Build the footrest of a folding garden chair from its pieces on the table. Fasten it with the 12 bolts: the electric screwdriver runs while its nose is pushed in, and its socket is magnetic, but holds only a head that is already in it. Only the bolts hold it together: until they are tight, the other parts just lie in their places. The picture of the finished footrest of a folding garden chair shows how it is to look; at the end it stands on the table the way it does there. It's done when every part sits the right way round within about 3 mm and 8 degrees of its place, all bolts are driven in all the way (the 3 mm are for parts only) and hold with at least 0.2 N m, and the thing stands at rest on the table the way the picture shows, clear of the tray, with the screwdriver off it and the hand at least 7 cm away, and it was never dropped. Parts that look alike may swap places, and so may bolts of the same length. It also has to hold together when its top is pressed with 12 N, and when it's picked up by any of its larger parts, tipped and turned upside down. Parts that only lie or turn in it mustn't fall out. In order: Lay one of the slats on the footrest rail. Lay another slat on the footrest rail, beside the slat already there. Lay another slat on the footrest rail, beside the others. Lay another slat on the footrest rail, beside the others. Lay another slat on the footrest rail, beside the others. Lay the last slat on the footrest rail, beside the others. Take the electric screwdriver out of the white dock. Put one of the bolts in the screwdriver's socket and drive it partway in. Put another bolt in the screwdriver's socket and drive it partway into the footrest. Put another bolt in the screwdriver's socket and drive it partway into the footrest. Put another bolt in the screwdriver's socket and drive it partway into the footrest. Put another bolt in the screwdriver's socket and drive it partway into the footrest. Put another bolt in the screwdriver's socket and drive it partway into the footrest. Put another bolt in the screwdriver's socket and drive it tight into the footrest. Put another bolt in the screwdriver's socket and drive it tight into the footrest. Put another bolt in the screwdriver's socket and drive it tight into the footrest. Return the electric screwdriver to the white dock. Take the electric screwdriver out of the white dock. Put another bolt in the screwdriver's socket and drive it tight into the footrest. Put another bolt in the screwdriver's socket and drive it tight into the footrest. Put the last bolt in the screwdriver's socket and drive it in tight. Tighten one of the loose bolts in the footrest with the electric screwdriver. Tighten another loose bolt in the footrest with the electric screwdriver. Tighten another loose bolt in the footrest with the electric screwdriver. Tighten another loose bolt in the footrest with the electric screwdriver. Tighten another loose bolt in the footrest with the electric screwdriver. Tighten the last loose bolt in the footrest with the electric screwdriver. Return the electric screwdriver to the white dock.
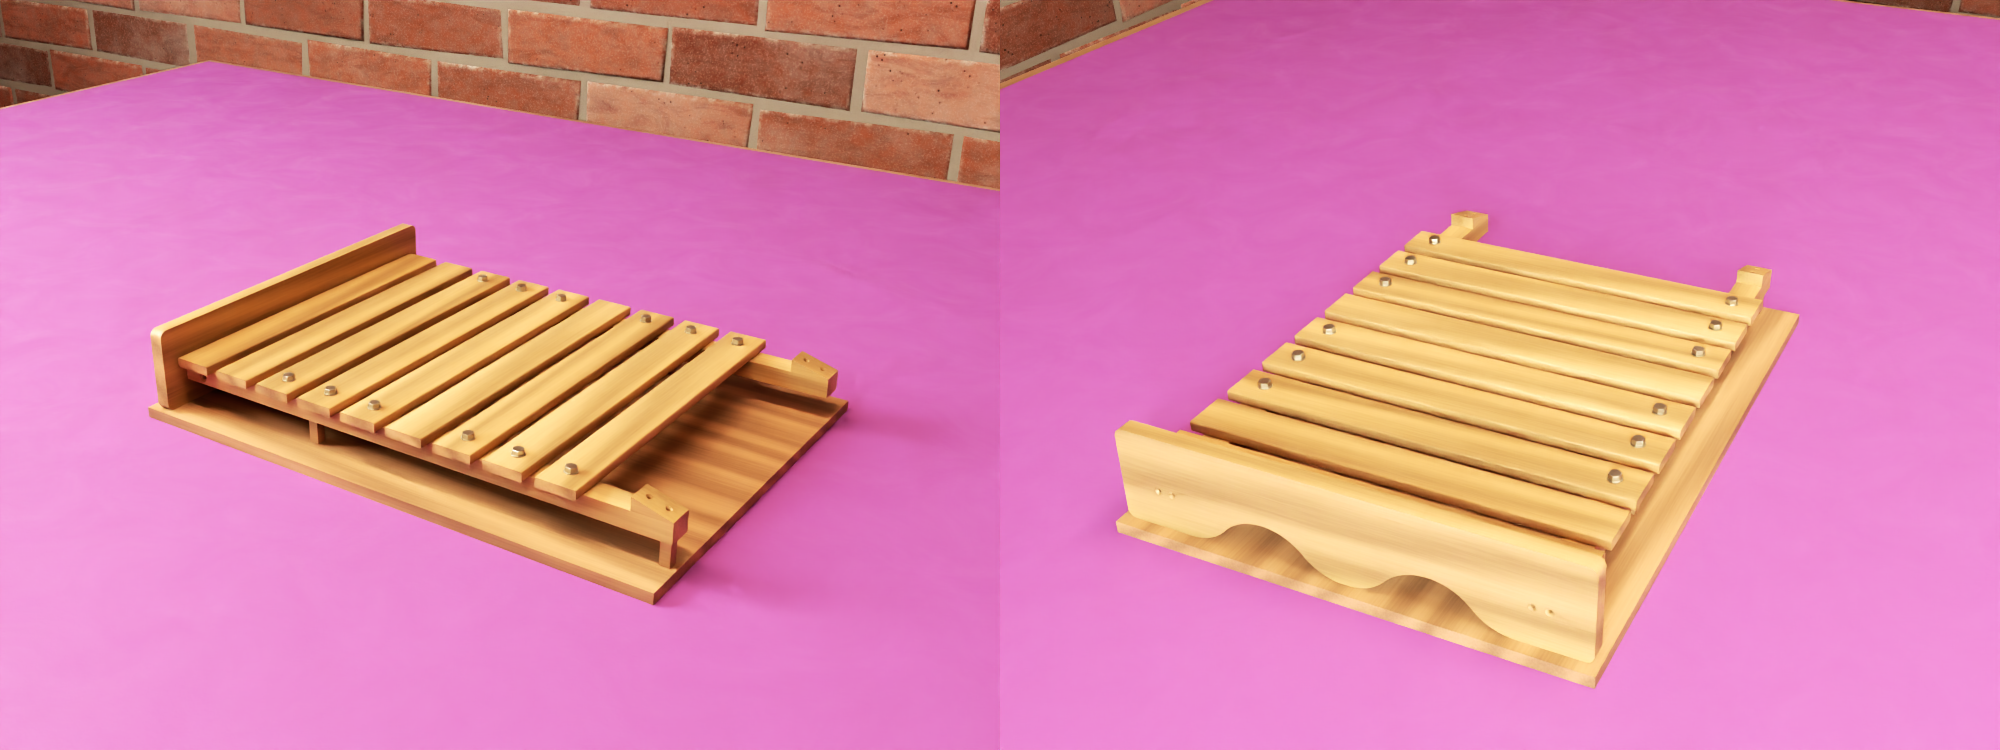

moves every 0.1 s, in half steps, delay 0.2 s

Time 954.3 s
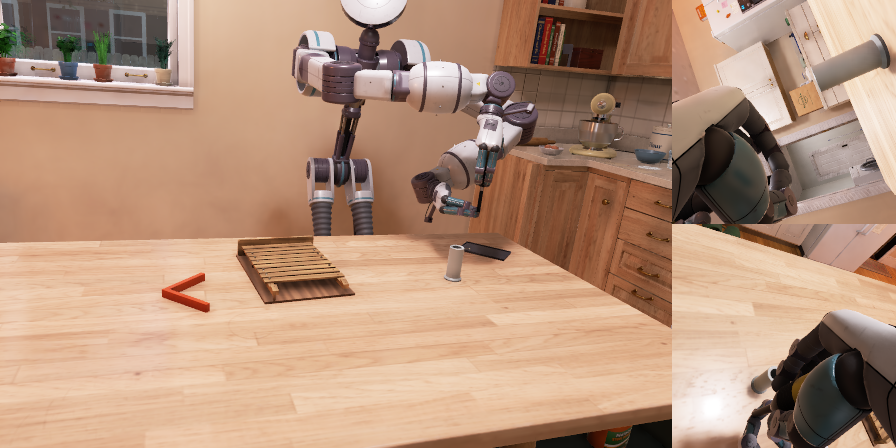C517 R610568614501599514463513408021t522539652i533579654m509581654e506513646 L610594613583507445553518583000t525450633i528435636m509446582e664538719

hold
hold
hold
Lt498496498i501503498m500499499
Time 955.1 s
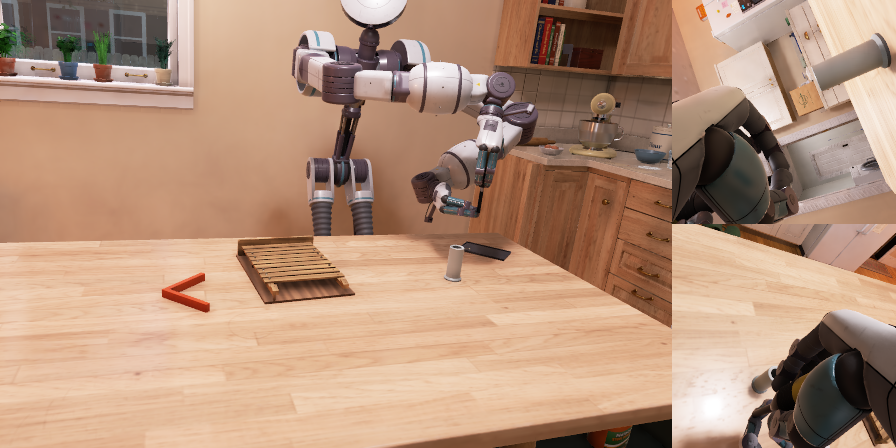C517 R610569614501599514463513408021t522539652i533579654m509581654e506513646 L610594613583507445553518583000t526450634i528435636m509444580e664538719

R497498500 Lm500500499
hold
Li500504498
hold
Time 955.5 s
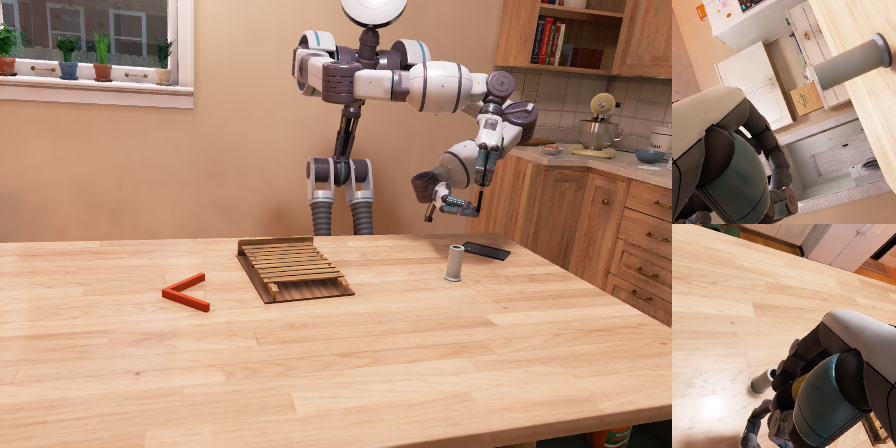C517 R610568614501599514463513408021t522539652i533579654m509581654e505513646 L610594613583507445553518583000t526450634i528435635m509444579e664538719

hold
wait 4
R500498500
R499496501500488500500
R500494503500472500500
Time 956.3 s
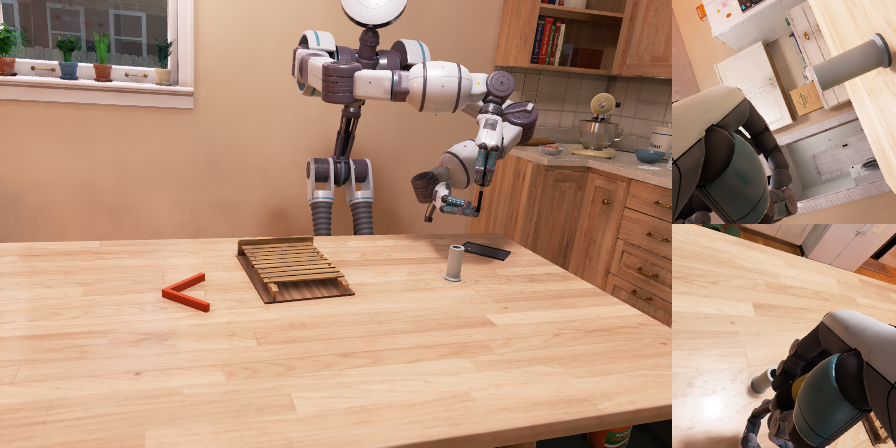C517 R610568614501599514463513408021t522539652i533579654m509581654e505513646 L610594613583507445553518583000t525450634i528435636m509444579e664538719

R500496503499462501500
R500496503499460501500e471488491
R499498501500460500500
R500498500500460500500 Li501503498m500500501
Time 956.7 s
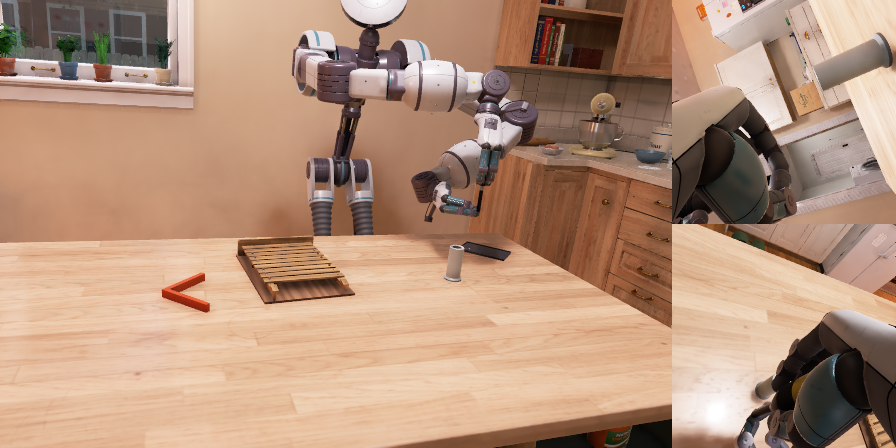C517 R610568614497599513484512402021t522539652i533579654m509581654e501512645 L610594613583507445553518583000t525450634i528435636m509444579e664538719

R500498500500472500500
R500502500
R501504501
R501508501 Li500504498m500500499
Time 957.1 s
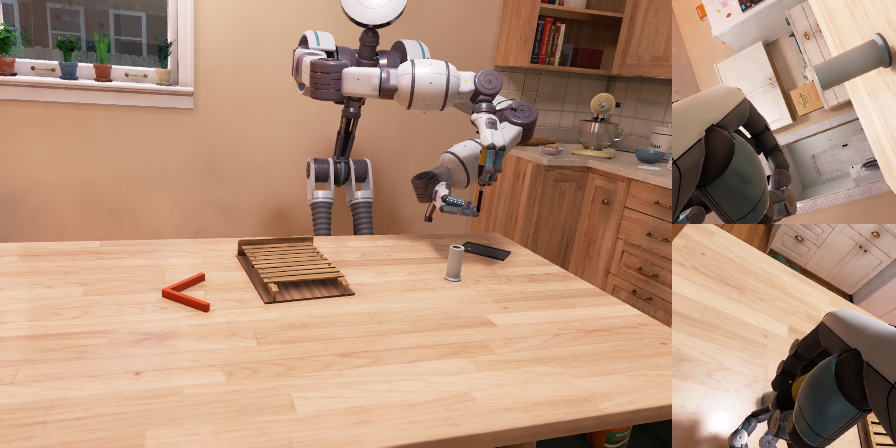C517 R610568614495599513503513401021t522539652i533579654m509581654e496511644 L610594613583507445553518583000t525450633i528434635m509444579e664538719

R501508501
R499510501 Lt499496498
hold
hold
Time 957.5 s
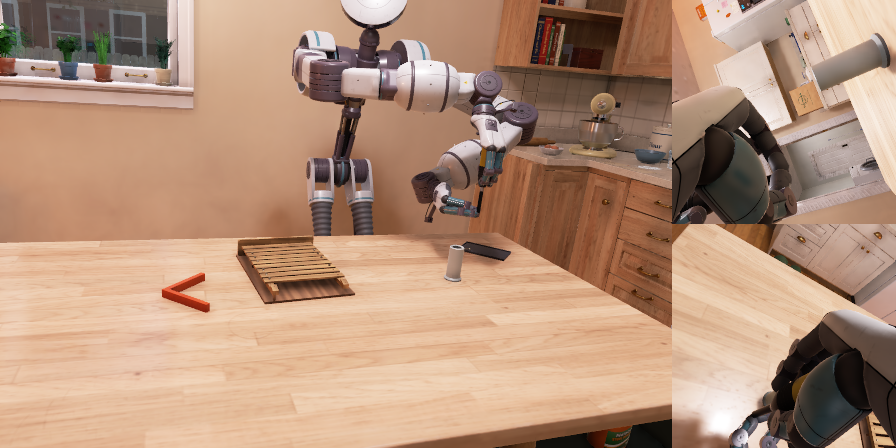C517 R610569614495599513503513401021t522539652i533579654m509581654e496512644 L610594613583507445553518583000t525450634i528435635m509444579e664538719

hold
Lm500500501
Lm500500502
Rt501523492 Lm500500503
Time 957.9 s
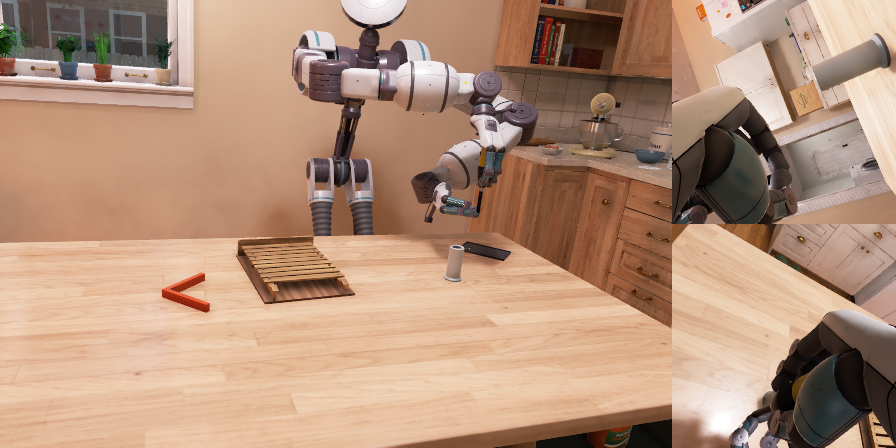C517 R610569614495599513503513401021t522539652i533579654m509581654e496512644 L610594613583507445553518583000t526450633i528435635m509444579e664538719

R499502501
R500500503
R500498503
R500498500
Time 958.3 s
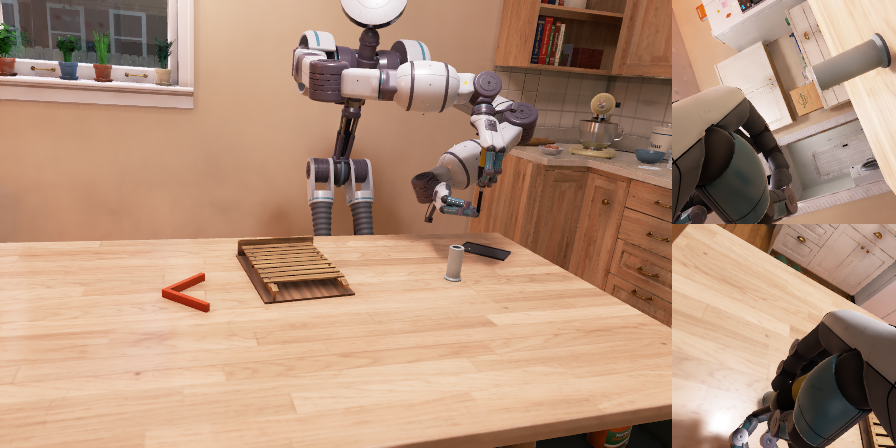C517 R610569614495599513503513401021t522539652i533579654m509581654e496512644 L610594613583507445553518583000t526450633i528435635m509444581e664538719

hold
Lt498497498
hold
Lm500501501
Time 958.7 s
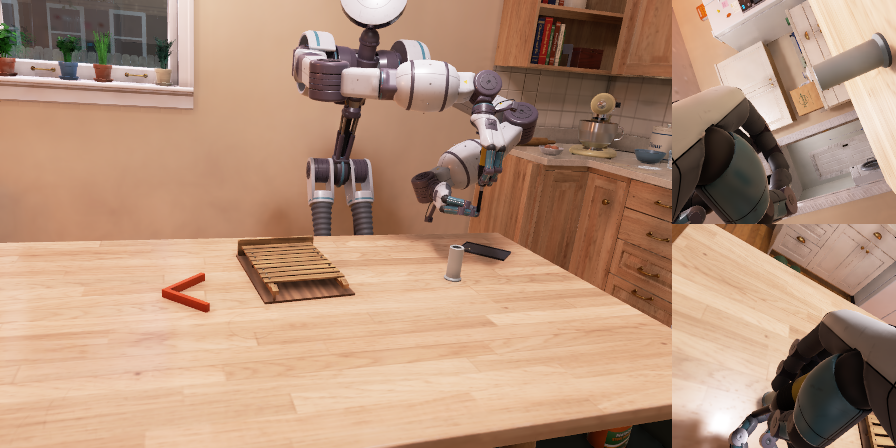C517 R610568614495599513503513401021t522539652i533579654m509581654e496512644 L610594613583507445553518583000t525450633i528435635m509445582e664538719

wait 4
Lm500499499
Li501502499
L500500500t498498499m500500501
L500502500i500501499e499496496
L500506500m500501503
L500512500
L499518501m500500503
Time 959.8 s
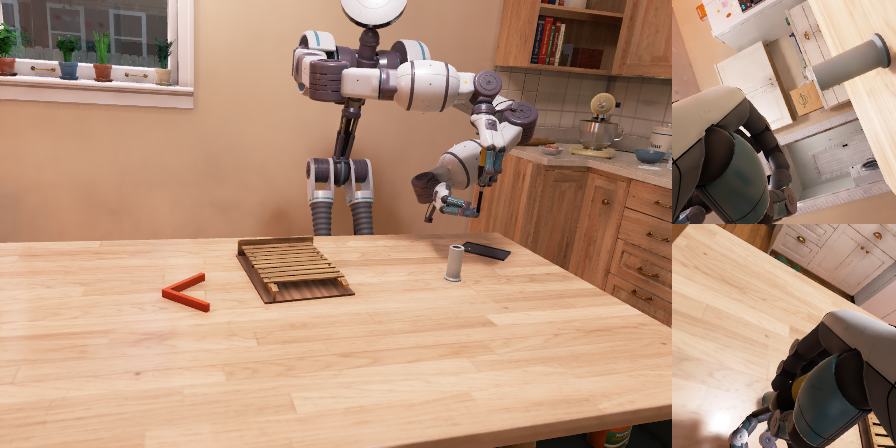C517 R610568614495599513503513401021t522539652i533579654m509581654e496512644 L610595613583507445553518583000t525450633i528435635m509445583e664538718

L496522504i500501500
R501494501 L488520508m500500502
L479518513t501499499
L481510512m500500501
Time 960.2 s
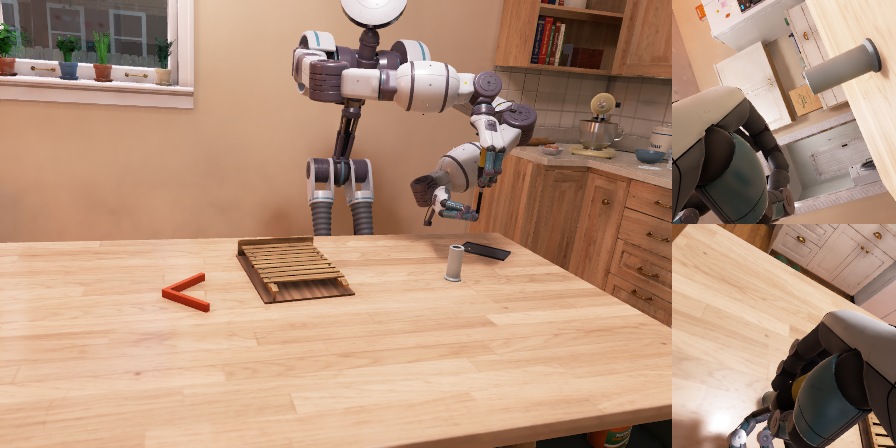C517 R610569614495599512503513401021t522539652i533579654m509581654e496512644 L610598614583507445553518583000t523449633i528435635m509446586e662540718

Lm500500501
hold
hold
hold
L500500500
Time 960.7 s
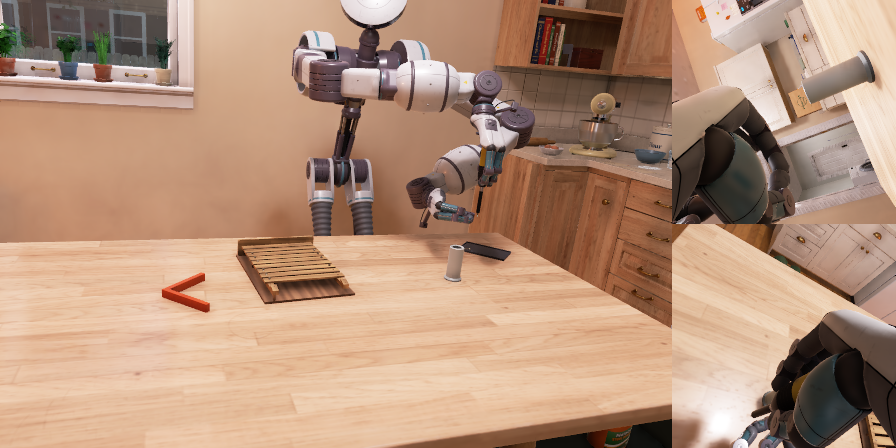C517 R610568614495599512503513401021t522539652i533579654m509581654e496512644 L607600615583507445553518583000t524450633i528435635m509446587e661542718

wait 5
Rm499486494
hold
hold
hold
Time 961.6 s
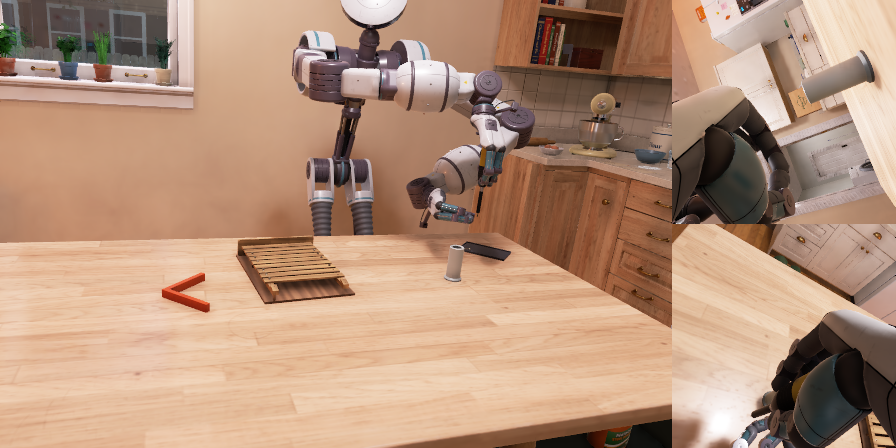C517 R610568614495599512503513401021t522539652i533579654m509581654e496512644 L607600615583507445553518583000t524450633i528435635m509446587e661542718

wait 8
R499496499
R495488494e494488500
R488478484501498499500 L501500501
R469470466506494498500 L505502506503498500500
R445472450509492498500 L512508513508496503500
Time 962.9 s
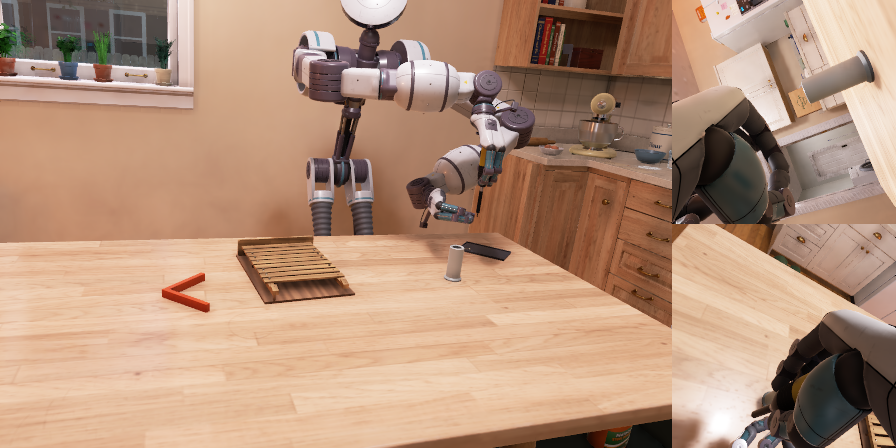C517 R610567614495599512503513401021t522539652i533579654m509581654e495510644 L607600615583507445553518583000t524450633i528435635m509446587e661541718

R423476440510488494500e416494487 L512506513519494507500e514484506
R411482440510486494500 L511502512529492512500
R404496443509488492500 L508500512532490515500
R404504449507488493500e401510500 L510504515533490519500e515476508
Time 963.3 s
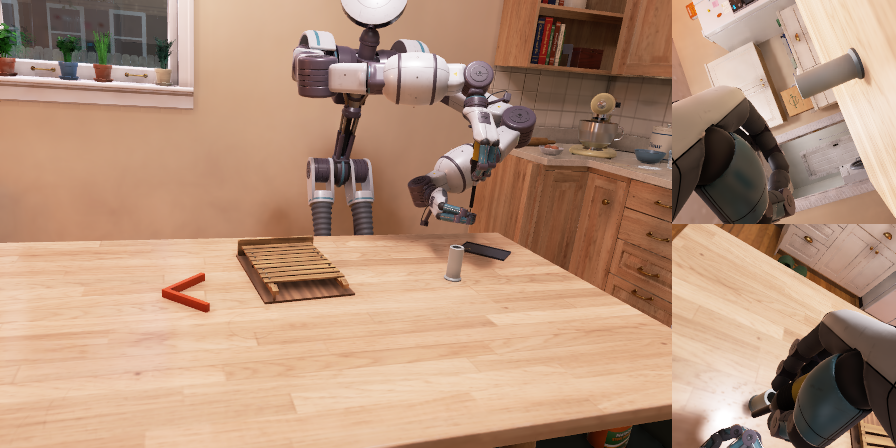C517 R598562604496598518510518402021t522539652i533579654m509581654e480510642 L610601617585514449550512586000t524450633i528435635m509446587e664539719

R403512455504490496500 L510506515533490519500
R402514459503490497500 L512502513533492519500
R399520459502492496500e406514511 L510506518533492522500
R398522454502492496500 L512504519530494524500
